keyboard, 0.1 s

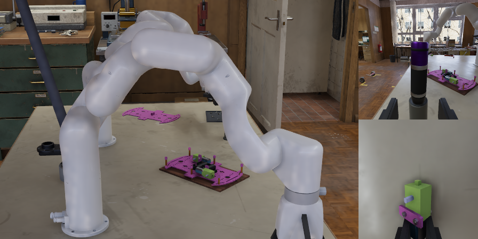R 268 675 1087, 0 100 4, -100 0 -2, 19. L 178 564 2061, 19 0 -98, -98 1 -19, 52. Camera 709, 0 30 95, 100 0 0

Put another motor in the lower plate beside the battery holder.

R> x9 L> x22
